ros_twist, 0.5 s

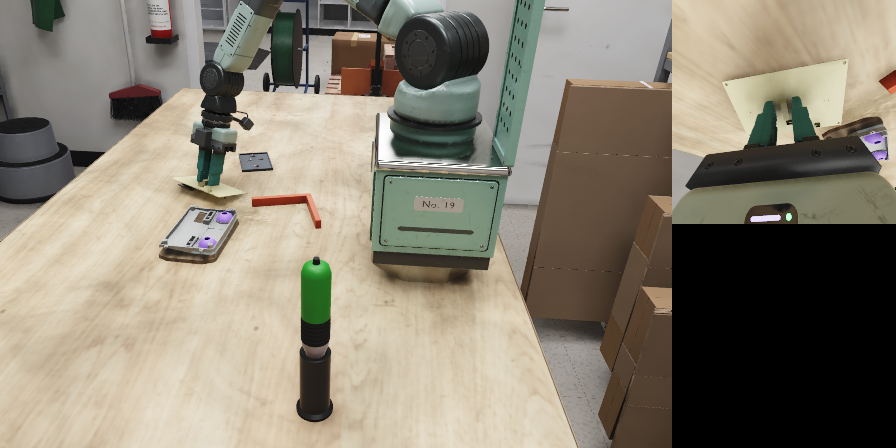R 473 -234 32, 16 21 -97, -87 49 -4, 24. Camera 110 936 563, 5 -88 -47, -100 -7 3

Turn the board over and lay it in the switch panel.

twist: {linear: {x: 0.002, y: 0.005, z: -0.002}, angular: {x: 0.00, y: 0.00, z: 0.00}}
gripper: {position: 0.000}
